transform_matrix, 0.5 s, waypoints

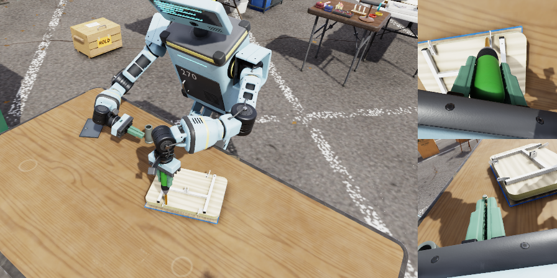R 461 -44 132, -27 93 -24, 96 28 0, 3. L 633 253 182, -1 1 -100, 2 -100 -1, 33. Base. Camera 1232 803 1094, -64 -40 -65, -58 81 7
right matrix: -0.062 0.961 -0.268 0.461 0.233 0.275 0.933 -0.044 0.970 -0.005 -0.241 0.132; gripper: 0.003
left matrix: 1.000 0.016 -0.007 0.633 0.016 -1.000 0.007 0.253 -0.007 -0.007 -1.000 0.182; gripper: 0.033
base: 0.000 0.000 0.000

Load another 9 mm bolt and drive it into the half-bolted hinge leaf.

right matrix: -0.065 0.961 -0.268 0.461 0.232 0.275 0.933 -0.045 0.970 -0.001 -0.241 0.132; gripper: 0.006
left matrix: 1.000 0.015 -0.005 0.634 0.015 -1.000 0.003 0.253 -0.005 -0.003 -1.000 0.180; gripper: 0.023
